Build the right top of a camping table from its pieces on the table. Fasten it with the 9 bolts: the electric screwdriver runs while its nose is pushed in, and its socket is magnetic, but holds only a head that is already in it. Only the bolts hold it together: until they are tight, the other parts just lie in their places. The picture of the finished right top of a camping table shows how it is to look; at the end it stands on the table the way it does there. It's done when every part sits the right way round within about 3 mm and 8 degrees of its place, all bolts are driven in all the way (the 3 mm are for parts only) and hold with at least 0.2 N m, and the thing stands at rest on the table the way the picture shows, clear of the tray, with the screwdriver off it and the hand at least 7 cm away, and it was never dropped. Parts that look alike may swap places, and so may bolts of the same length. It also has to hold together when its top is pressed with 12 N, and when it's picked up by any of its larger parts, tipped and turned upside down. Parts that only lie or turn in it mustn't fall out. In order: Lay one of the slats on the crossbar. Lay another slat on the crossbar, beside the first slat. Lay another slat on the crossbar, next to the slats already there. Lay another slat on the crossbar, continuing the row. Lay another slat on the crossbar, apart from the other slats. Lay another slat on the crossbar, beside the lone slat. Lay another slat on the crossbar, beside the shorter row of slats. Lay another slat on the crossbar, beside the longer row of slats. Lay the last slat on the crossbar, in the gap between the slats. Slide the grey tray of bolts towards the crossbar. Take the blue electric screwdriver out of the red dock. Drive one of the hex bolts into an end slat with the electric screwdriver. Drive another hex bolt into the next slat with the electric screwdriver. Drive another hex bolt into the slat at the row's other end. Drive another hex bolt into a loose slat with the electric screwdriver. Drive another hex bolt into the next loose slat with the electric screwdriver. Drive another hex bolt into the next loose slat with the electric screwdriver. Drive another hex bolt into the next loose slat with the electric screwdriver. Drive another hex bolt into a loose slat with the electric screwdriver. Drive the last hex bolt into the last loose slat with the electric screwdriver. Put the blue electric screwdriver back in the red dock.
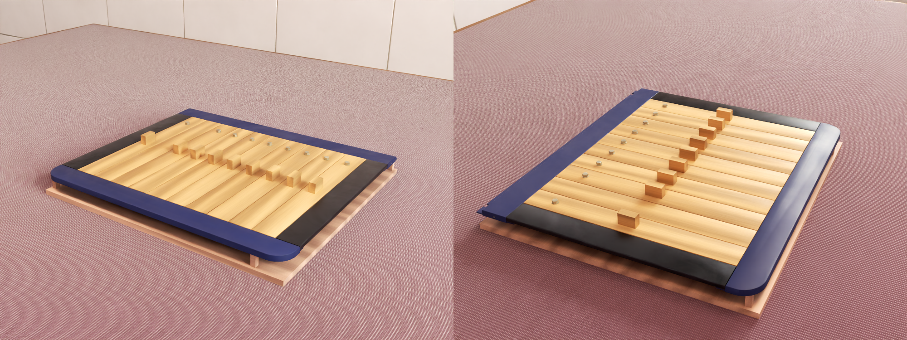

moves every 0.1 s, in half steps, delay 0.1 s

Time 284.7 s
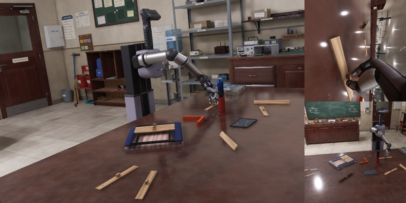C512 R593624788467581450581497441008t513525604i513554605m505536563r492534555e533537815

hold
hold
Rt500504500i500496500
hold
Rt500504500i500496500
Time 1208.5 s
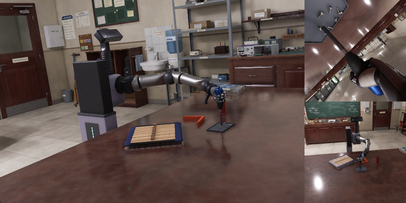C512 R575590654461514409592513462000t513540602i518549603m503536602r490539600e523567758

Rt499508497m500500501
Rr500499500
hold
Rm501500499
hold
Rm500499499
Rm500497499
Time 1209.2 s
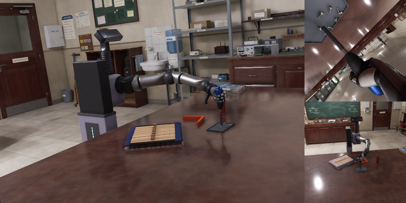C512 R575590654461514409592513462000t514540602i518549603m504537602r490540601e523567758

hold
Rm500499500
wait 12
Rt498508496
hold
hold
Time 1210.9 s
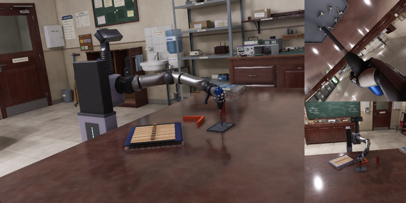C512 R575590654461514409592513462000t513540602i518549603m503536603r490540601e523567758

Rt498508497
Rr500499499
hold
hold
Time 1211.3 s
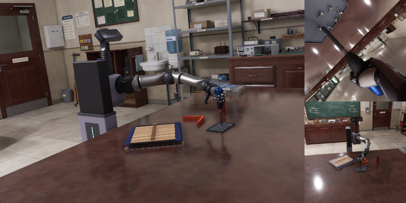C512 R575590654461514409592513462000t513540602i518549603m503536603r490539600e523567758

hold
hold
Rr500501501
hold
hold
Rr500499500
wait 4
Rr500501500
hold
Rr500500499
Rr500498499
hold
Rr500499500
hold
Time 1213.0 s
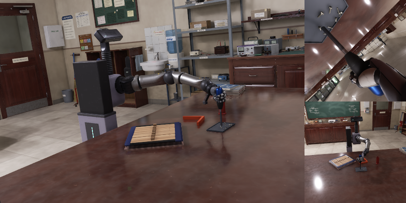C512 R575590654461514409592513462000t513540602i518549603m503536603r490539600e523567758

Rr500501500
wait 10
R498498501
R504500495
R508504491501500497500
R506508490
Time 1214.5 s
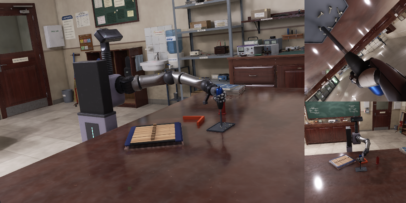C512 R575591654461514409592513462000t513540602i518549603m503536603r490540600e523568757

R503510494
R495508499502500499500
R490504503
R483502503
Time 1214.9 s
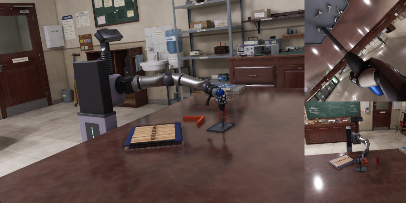C512 R576592652461514409592512462000t513540602i518549603m503536603r490540600e522570754

R483498503
R482498501
R481496499
R482498497
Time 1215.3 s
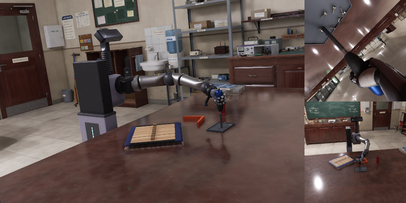C512 R574593652461515409592513462000t513540602i518549603m503536603r490540600e523569756

R485496497
R487496498
R492496498
R495490499
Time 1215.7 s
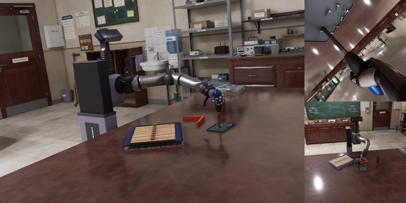C512 R572593652461515409592513462000t513540602i518549603m503536603r490540600e523569757

R498484501
R499478503
R502476503
R502480503
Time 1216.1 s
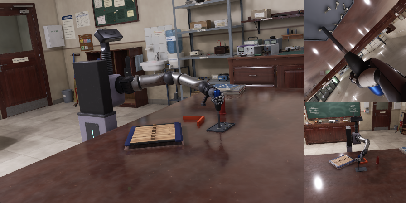C512 R571592651461515409592513462000t513540602i518549603m503536603r490540600e523568757

hold
hold
hold
hold
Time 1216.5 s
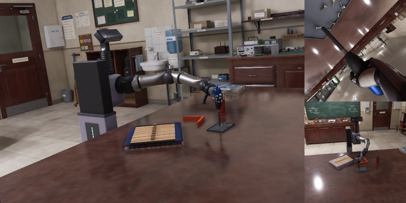C512 R572590651461515409592513462000t513540602i518549603m503536603r490540600e523566757

hold
Rm501499499
hold
Rm500498499
Rm500496498
hold
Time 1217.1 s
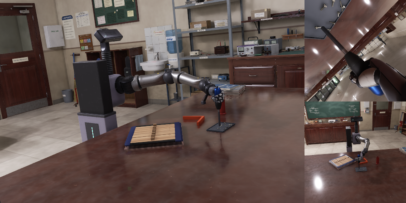C512 R572590651461515409592513462000t513540602i518549603m504537603r490540600e523566757

Rm500499499
hold
hold
Rm501500500
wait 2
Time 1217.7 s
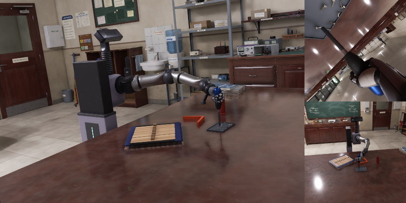C512 R572590651461515409592513462000t513540602i518549603m503536602r490540600e523566757

Rm500497498r500500501
Rm500496498
Rm500497498
Rm500499500r501499499
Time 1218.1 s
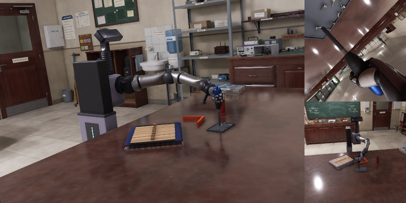C512 R572590651461515409592513462000t513540602i518549603m504536602r490541601e523566757

hold
hold
hold
hold
Rr500501500
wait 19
Rr499501500
hold
hold
hold
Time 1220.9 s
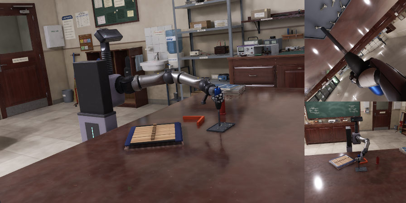C512 R572590651461515409592513462000t513540602i518549603m503536603r490542600e523566757

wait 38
Rt497508497
hold
hold
hold
hold
hold
hold
hold
hold
hold
hold
hold
R498492504
R495480507502498499500r500500501
R491462508
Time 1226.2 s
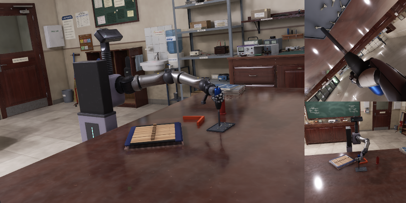C512 R572589651461515409592513462000t513540602i518549603m503536603r489542600e523566757

R474438508503502501500
R464430502505506504500r501498499
R476460498503508505500
R496500493
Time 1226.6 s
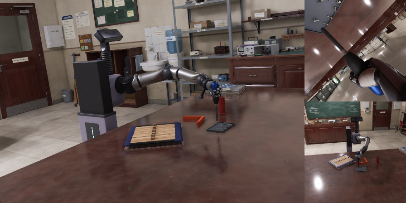C512 R569581652460516410591514462000t513540602i518549603m503536603r490542601e522560759

R516534495500500500500
R523546500500496493500r500501501
R516544504500494493500
R507538505
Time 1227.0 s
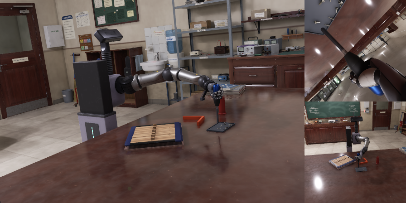C512 R571586651459516410591514461000t513540602i518549603m503536603r490541601e522562756

R502526503r500499499
Rr500498499
hold
Rr499500500
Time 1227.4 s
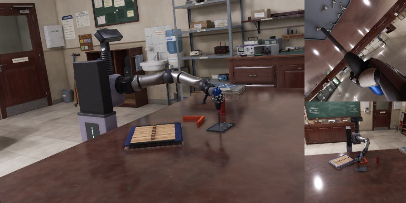C512 R572590651461517410592513463000t513540602i518549603m503536603r490541600e522566757

Rt498509496
hold
hold
Rr501499500
hold
hold
Rt498508497
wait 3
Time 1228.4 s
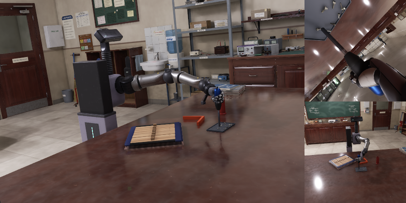C512 R572590651461517409592513463000t513540602i518549603m503536603r490541601e522566756

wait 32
Ri500496499
hold
hold
hold
hold
hold
Rt499508496
hold
hold
Rt498508497
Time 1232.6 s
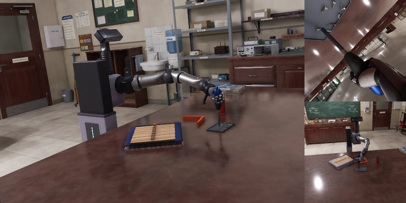C512 R572590651461517409592513463000t513540602i518549603m503536603r490541601e522566756

hold
hold
hold
Rt499508497
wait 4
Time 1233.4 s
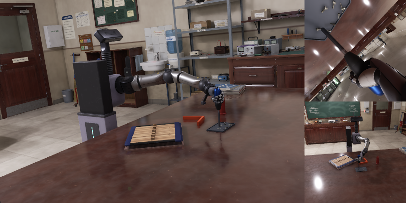C512 R572590651461517409592513463000t513540602i518549603m503536603r490540600e522566756

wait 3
Rr500499499
hold
hold
Ri500495499
Rr500501501
hold
Ri499495498
Rr500499500
hold
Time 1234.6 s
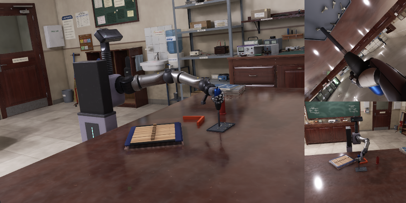C512 R572590651461517409592513463000t513540602i518549603m503536603r490541601e522566756

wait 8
Rr500499499
hold
hold
hold
Rr500501501
hold
hold
Rr500499500
R495496503
R487496501r500498499
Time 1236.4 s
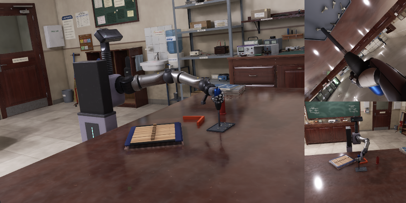C512 R572590651461517409592513463000t513540602i518549603m503536603r490540601e522566756

R478498499502500499500r500499499
R471500498503500498500
R471504498
R478506499
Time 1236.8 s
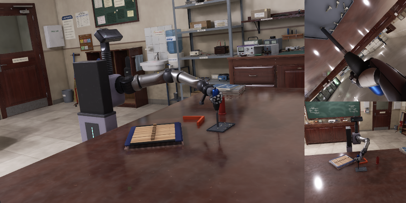C512 R569591651461518410592513463000t513540602i518549603m503536603r490539600e523565758

R488510500r500501500
R497508499
R504506500
R509502499
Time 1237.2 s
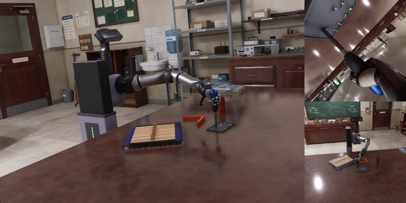C512 R567593650461518410592513463000t513540602i518549603m503536603r490540600e523565759

R509498499
R508496498
hold
R501490502
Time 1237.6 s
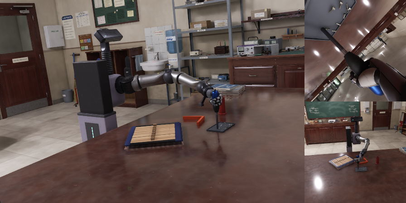C512 R569593650461518410592513463000t513540602i518549603m503536603r490540600e523566757

R500484504
R507480508
R514480508
R521484509
